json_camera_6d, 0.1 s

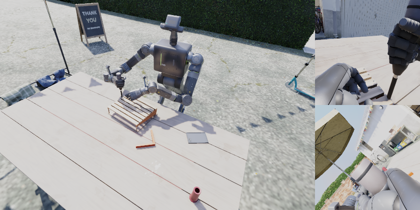R -236 -195 1287, 100 -1 -6, -5 53 -85, 0, tips 35 63 103, 20 36 70, 5 34 70, -9 30 67, -21 29 65. L -236 -76 1339, -61 22 76, 71 -29 65, 4, tips 17 -33 106, 18 -61 108, 6 -43 74, -10 -40 66, -21 -39 60. Base. Camera 948, 5 -76 -65
{"right": {"position": [-0.236, -0.195, 1.287], "rotation": [-0.038, -0.847, -0.530, -0.048, 0.531, -0.846], "gripper": 0.000, "thumb": [0.035, 0.063, 0.103], "index": [0.020, 0.036, 0.070], "middle": [0.005, 0.034, 0.070], "ring": [-0.009, 0.030, 0.067], "little": [-0.021, 0.029, 0.065]}, "left": {"position": [-0.236, -0.076, 1.339], "rotation": [-0.363, -0.931, -0.020, 0.706, -0.289, 0.647], "gripper": 0.004, "thumb": [0.017, -0.033, 0.106], "index": [0.018, -0.061, 0.108], "middle": [0.006, -0.043, 0.074], "ring": [-0.010, -0.040, 0.066], "little": [-0.021, -0.039, 0.060]}, "base": [0.000, 0.000, 0.000]}

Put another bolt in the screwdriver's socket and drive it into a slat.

{"right": {"position": [-0.236, -0.192, 1.289], "rotation": [-0.042, -0.844, -0.535, -0.050, 0.536, -0.842], "gripper": 0.000, "thumb": [0.034, 0.066, 0.101], "index": [0.022, 0.046, 0.056], "middle": [0.005, 0.043, 0.059], "ring": [-0.011, 0.043, 0.052], "little": [-0.022, 0.039, 0.047]}, "left": {"position": [-0.236, -0.076, 1.338], "rotation": [-0.363, -0.931, -0.020, 0.706, -0.289, 0.646], "gripper": 0.004, "thumb": [0.017, -0.033, 0.106], "index": [0.018, -0.061, 0.108], "middle": [0.007, -0.043, 0.074], "ring": [-0.010, -0.040, 0.066], "little": [-0.021, -0.039, 0.060]}, "base": [0.000, 0.000, 0.000]}
